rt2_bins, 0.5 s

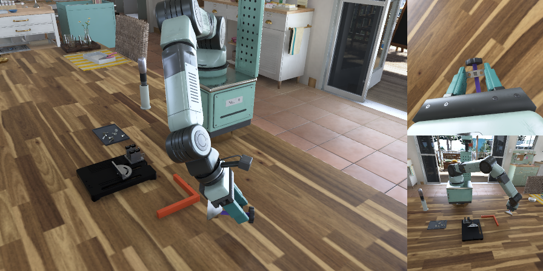R 273 489 79, -47 29 -83, 63 77 -9, 42. Camera 706 934 613, -51 -71 -47, -81 58 1

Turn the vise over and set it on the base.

0 121 114 130 39 86 164 169
